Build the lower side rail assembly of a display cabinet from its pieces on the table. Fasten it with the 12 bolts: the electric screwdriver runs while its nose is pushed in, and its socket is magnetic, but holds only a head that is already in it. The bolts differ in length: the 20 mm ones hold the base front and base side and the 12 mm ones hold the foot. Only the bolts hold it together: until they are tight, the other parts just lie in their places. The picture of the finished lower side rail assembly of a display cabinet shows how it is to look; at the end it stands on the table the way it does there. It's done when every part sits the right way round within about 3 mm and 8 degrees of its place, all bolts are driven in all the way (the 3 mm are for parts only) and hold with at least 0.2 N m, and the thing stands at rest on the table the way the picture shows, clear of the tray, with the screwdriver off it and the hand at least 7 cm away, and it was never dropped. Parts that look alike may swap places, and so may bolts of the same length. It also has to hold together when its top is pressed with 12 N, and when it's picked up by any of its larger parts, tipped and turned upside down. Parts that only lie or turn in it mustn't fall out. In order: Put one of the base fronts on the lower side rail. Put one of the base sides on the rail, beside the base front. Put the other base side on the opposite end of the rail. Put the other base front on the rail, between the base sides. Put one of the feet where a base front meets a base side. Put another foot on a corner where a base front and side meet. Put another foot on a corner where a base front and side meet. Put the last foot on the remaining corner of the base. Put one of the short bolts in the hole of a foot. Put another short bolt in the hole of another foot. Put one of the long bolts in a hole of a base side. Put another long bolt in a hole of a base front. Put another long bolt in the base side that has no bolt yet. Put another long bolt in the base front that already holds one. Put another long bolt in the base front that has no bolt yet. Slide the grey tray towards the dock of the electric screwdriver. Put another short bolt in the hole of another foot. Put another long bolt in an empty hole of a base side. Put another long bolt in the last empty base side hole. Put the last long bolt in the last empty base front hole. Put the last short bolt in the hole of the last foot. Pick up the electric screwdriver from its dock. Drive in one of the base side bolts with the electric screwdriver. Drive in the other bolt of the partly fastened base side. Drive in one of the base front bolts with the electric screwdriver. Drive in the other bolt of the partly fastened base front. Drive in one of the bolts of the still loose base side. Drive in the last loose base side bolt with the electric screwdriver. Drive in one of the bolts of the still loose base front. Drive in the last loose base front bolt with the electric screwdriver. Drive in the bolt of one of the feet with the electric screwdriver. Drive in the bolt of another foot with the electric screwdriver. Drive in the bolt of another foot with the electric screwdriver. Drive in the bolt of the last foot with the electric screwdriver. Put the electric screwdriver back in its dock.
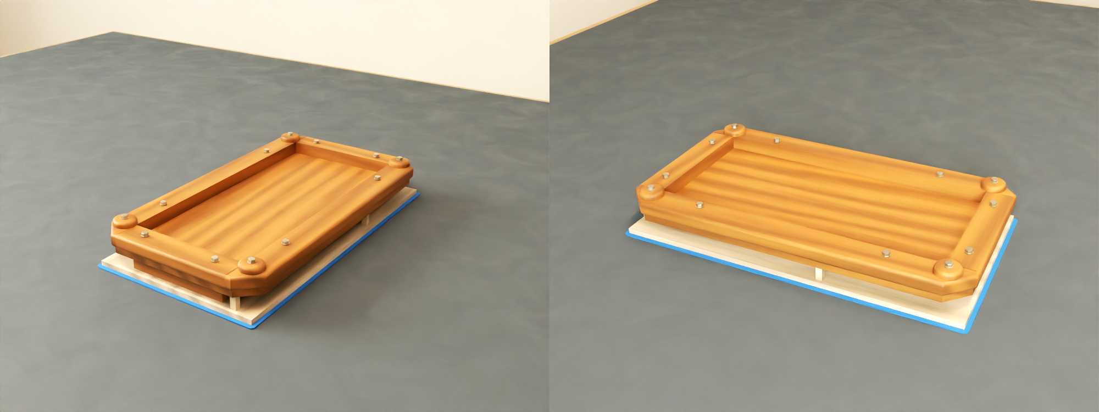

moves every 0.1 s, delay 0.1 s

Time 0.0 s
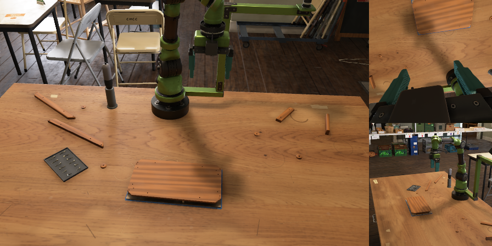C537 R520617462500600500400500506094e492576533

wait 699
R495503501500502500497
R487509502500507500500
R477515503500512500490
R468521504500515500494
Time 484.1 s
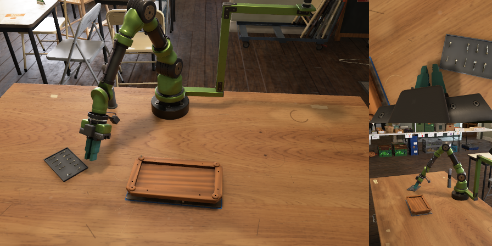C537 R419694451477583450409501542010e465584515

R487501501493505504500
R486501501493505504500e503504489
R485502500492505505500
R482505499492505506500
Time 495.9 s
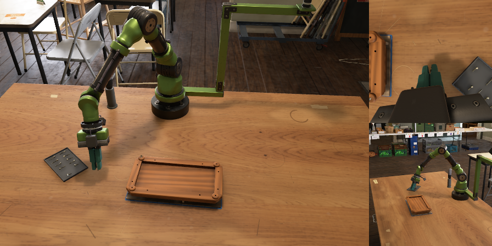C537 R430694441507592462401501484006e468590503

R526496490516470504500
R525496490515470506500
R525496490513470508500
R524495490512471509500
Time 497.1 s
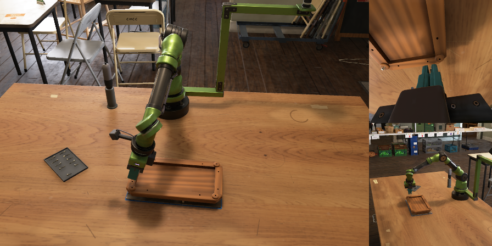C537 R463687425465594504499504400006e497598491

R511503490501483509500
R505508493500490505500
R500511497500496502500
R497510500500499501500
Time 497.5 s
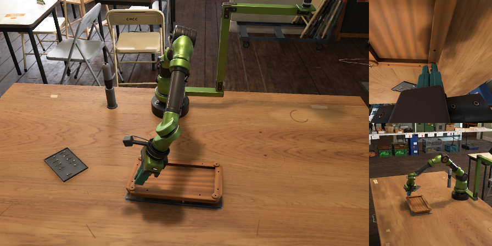C537 R466690422456590498516505401006e501600490

R497507500
R498504500
hold
hold
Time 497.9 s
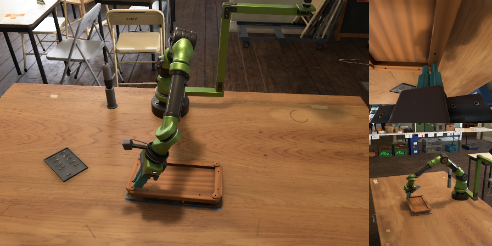C537 R465692422456590498516505401006e501601489

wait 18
R499500500496501499500
R497500500491502498500
R496500499491501499500
R496500499
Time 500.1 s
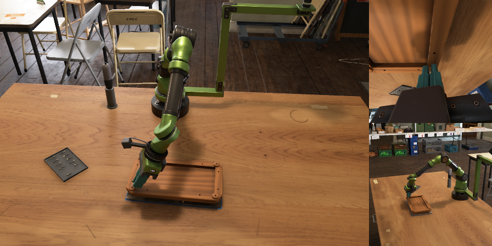C537 R464692422457590492515499401006e501599491

R496501499
R496501499
R498502500
hold
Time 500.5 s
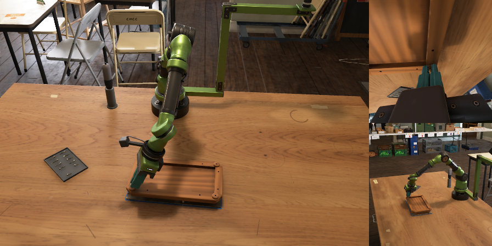C537 R462693421457590489515495401006e500598491

R500502500
hold
R500501500
R500501500
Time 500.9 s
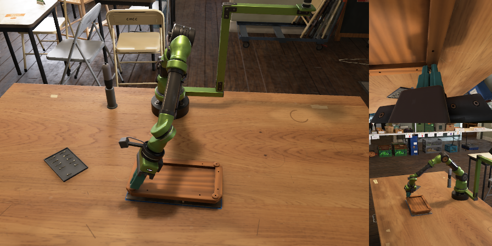C537 R462693421457590489515495401006e500599491

hold
R500502500
R500502499
hold
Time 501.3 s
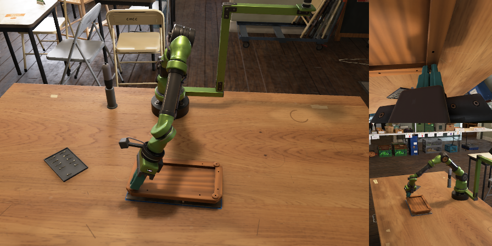C537 R462694421457590489515495401006e500599491

R500501499
hold
hold
hold
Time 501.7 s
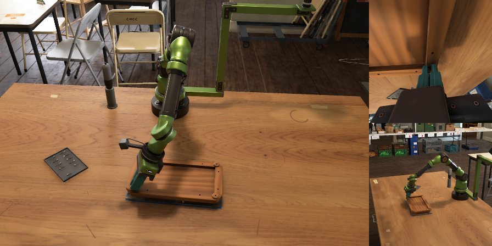C537 R462694421457590489515495401006e500599490

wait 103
R500501500500500500514
R500501500500500500505
R500500500
hold
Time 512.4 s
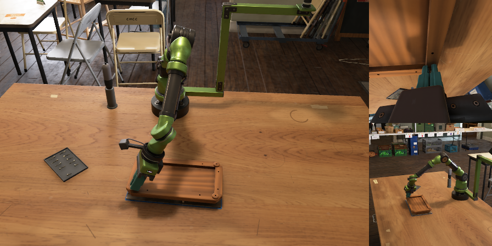C537 R462695421457590489515495401017e500599490

R502494500
R505485501
R500483505500506497500
R489489511499516492500
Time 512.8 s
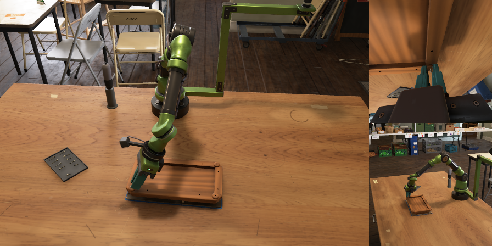C537 R463690421458590489513495401011e499597492

R480497515499523488500
R476502517499527486500e479500498
R475504518497528486500
R474505517495528486500
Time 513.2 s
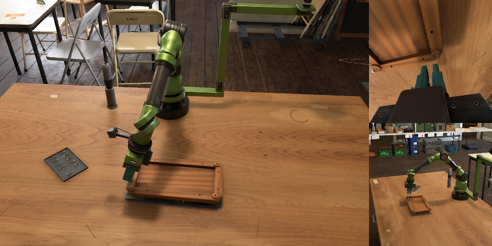C537 R456689427471596500482494402011e493596492

R474504516494528487500
R474503516494527488500
R474503515492527488500
R474503515490528489500
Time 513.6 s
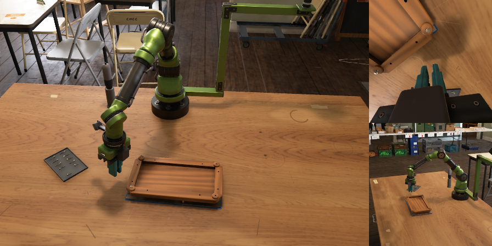C537 R442691435494600499437495423011e479595494

R474503515489528491500
R473503514489528492500
R472502513488528493500
R471502513487527495500
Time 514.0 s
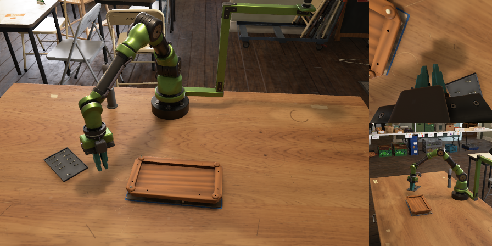C537 R430692441504598482409496458011e470592500

R471502512486527497500e488494513
R470502512486528498500
R468502513486528499500
R468501513485528501500
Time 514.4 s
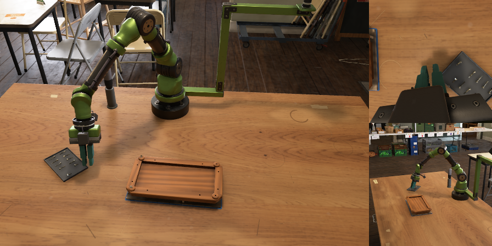C537 R417693446497592461400497500011e464590506

R471501512487525502500
R475500511490520502500
R479500509491517503500
R481500508492516503500
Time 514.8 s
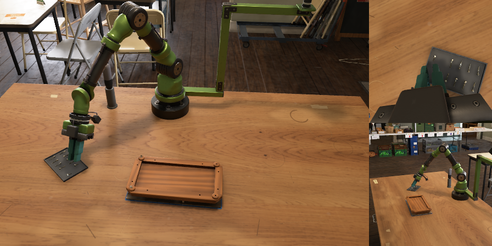C537 R406694451481584449405498533011e459588511

R483500509493515503500e497500502
R484500508494514503500
R483500508494514504500e512504481
R483502507494514504500
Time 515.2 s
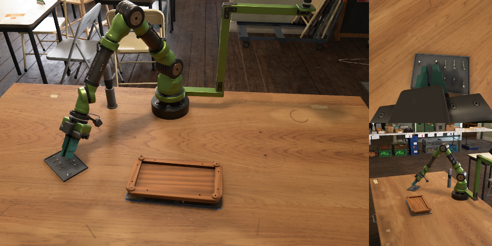C537 R397694455464577447417499556011e459589510

R483505505494513503500
R486508503496509503500
R492509500498504502500
R496508498
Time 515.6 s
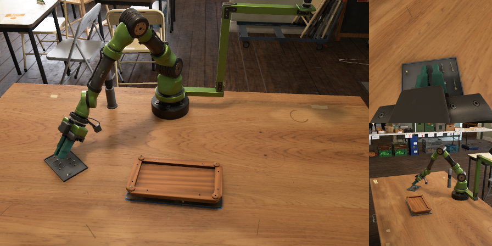C537 R390697456452571448427500568011e461594502

R498506498
hold
hold
hold
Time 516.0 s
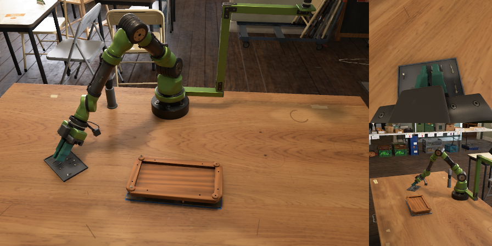C537 R390699456452571448427500569011e460595500

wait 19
R500501500
R499503499500502500500
R498505499500503500500
R498506499
R498506498
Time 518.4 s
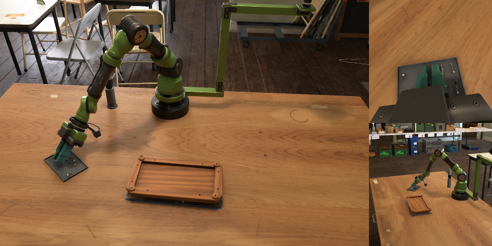C537 R389700456451571449429500570011e461596499

R499505499
R500504500
R501503500
R500502500
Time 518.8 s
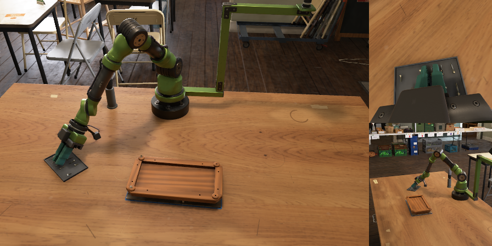C537 R389702455450571450429500570011e460598497

R500501500
hold
R500501500500500500489
hold
hold
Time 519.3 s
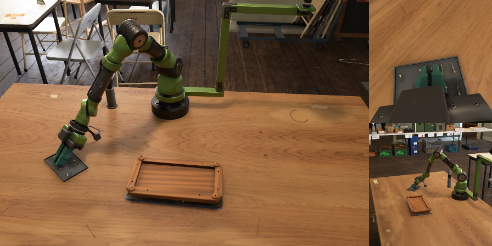C537 R389703455450570450429500571009e460599496

hold
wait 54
R501498499
R502489499501499499500
R504482499502496498500
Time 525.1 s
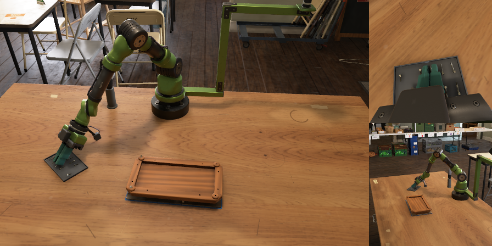C537 R389703455450571450429500570006e461598496

R511486496504491497500
R517494493506486495500e485487530
R519497493507485494500
R517497494506486495500
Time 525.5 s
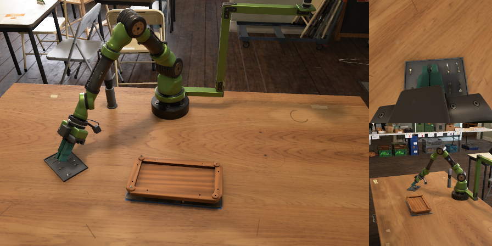C537 R395697453463577448419500558006e455591510

R515498494505487497500
R514499495505488497500
R515500496506489496500e512500488
R515500497506488496500
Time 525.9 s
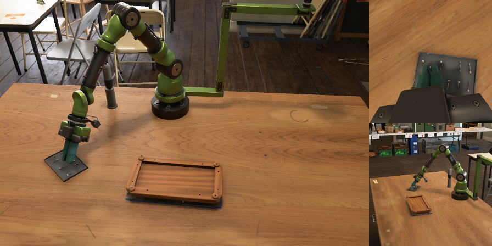C537 R401696451477583449409500542006e455590512

R521499494509483496500
R529498491513476496500
R534498492516472497500
R534498493517471498500
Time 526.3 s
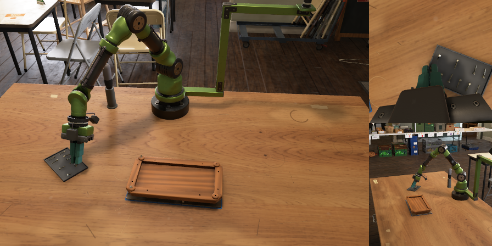C537 R411695448493590457402501518006e460590507

R533498493517471500500
R533497493516471502500
R531496493516471504500
R530496492516471505500
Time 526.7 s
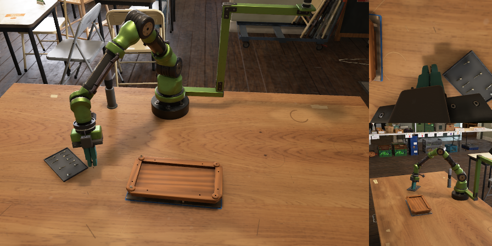C537 R427694445506599485405501469006e469593499

R530496492515471507500
R529495491514471509500
R527495491513471510500
R527495491512471511500e529504491
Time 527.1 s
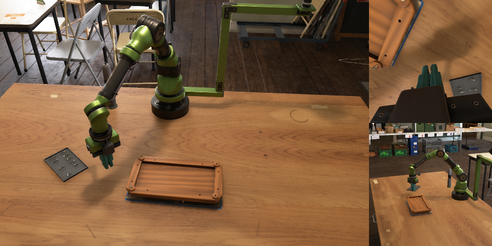C537 R441692442495600508428502430006e479595494

R526494489510471513500
R526494488508471514500
R526494488507471515500
R526494487505472515500
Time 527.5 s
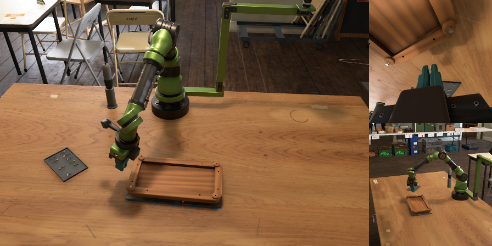C537 R453689437469594514465503406006e492595493

R525494486503473515500
R524495485502474514500
R519499488501479512500
R511505492501486508500
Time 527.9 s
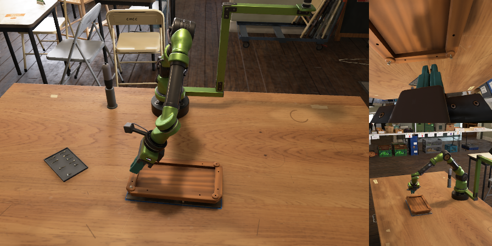C537 R464687431445584500505503400006e504595496

R504510495500492504500
R499512498500497502500
R497509500
R497506500
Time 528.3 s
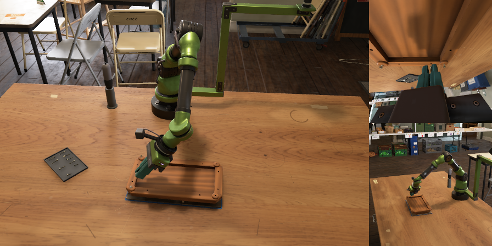C537 R465691430440580494515504401006e506598494

hold
hold
hold
hold
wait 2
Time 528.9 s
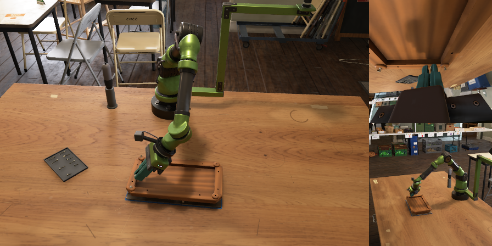C537 R464692430440580494515504401006e506598494

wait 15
R498501499
R495501499
R494501499
R495501499
R496501499
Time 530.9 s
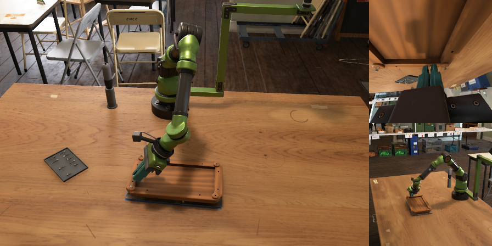C537 R462692429440580494515504401006e505598493

R497501499
R498502500
hold
R500501500
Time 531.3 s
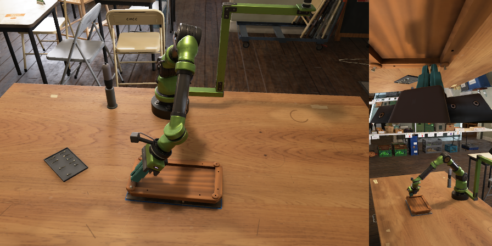C537 R461693429440580494515504401006e505599492

R500501500
R500501500
R500501500
R500501500
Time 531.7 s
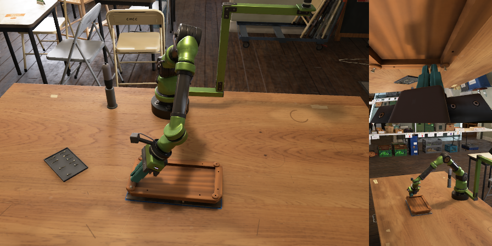C537 R461693429440580494515504401006e505599492

R500502500
R500502500
R500502500
R500502500
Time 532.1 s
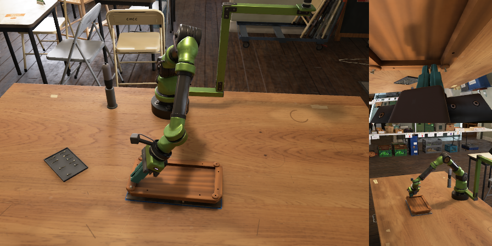C537 R461694429440580494515504401006e505599492

R500502500
hold
hold
hold
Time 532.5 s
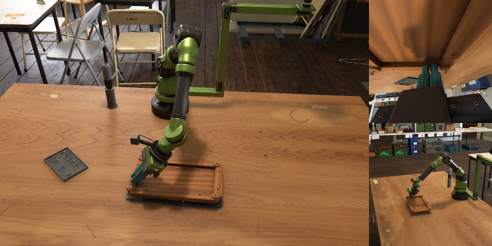C537 R461695429440580494515504401006e505600492

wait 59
R500500500500500500515
R500500500500500500505
hold
hold
hold
hold
R500499500
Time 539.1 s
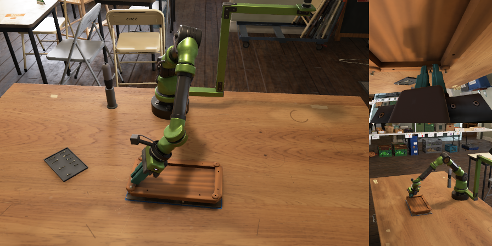C537 R461695429440580494515504401011e505600492

R503490501
R504482503500502498500
R494486509500511493500
R482495514499520488500
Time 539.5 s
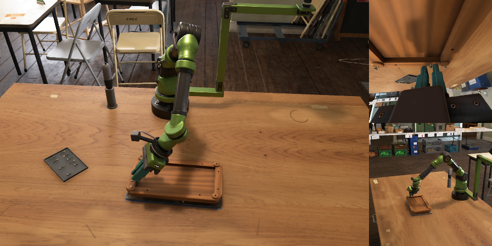C537 R462690430442582496512504401011e502596494

R476501516498525485500
R475504517497528484500
R474504517496528485500
R473504516494528485500
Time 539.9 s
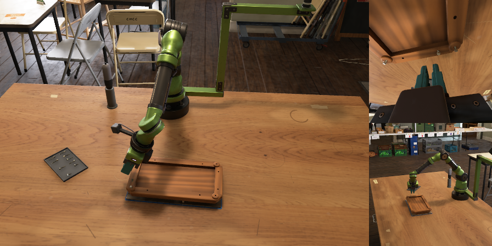C537 R451690437464593512473502404011e489595493

R474504514492528485500e472498503
R474503514491528486500
R473503514489527488500
R473503513488527489500
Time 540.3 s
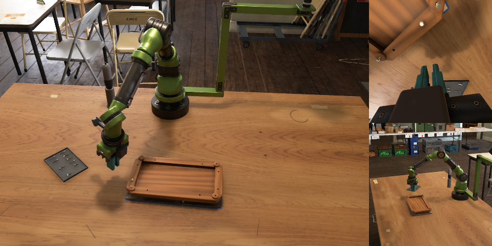C537 R439692443492599510435502424011e476594495

R473503512487528490500
R472502511486528492500
R471502510485528494500
R470502510485527495500
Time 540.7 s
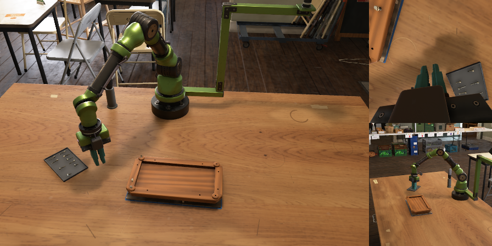C537 R427693448507599489409501458011e466592502

R469501511484527497500
R469501511484528498500
R468501511484528500500
R467501510483527502500
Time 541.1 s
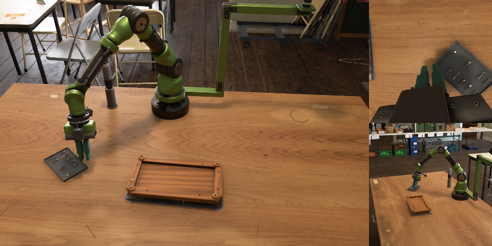C537 R412694452501593464400501499011e459589510

R467501511484527504500e488497517
R468500511486526505500
R473499510489521505500e484499521
R478499509492517505500e489500514
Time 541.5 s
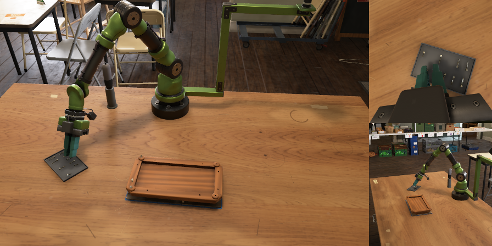C537 R398694457478582447407500538011e452589518

R482500508493515504500e499501499
R483501507493514504500
R481503505493513504500
R483506503494511504500
